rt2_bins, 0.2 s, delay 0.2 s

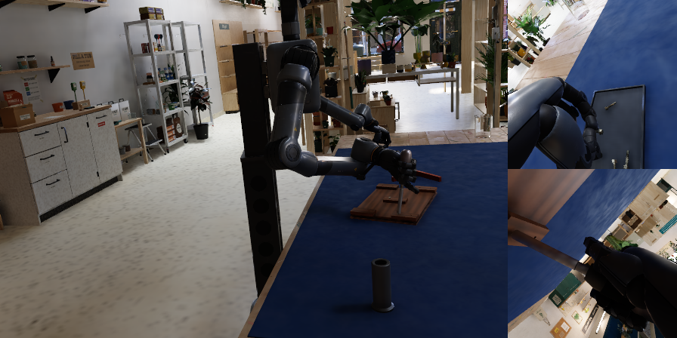R 367 -333 146, 7 -99 -8, 96 9 -28, 0, tips 66 96 78, 24 34 79, 6 29 69, -12 25 63. L 450 552 31, 0 0 -100, -83 -55 0, 0, tips 17 -41 107, 24 -51 109, 6 -44 68, -13 -42 60. Base. Camera 38 -1691 576, -10 96 -25, 99 7 -11

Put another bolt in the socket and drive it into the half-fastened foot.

0 128 129 130 126 129 128 255 128 128 128 128 128 128 128 128 128 128 128 128 128 128 128 128 128 128 255 128 128 128 128 128 128 128 128 128 128 128 128 128 128 128
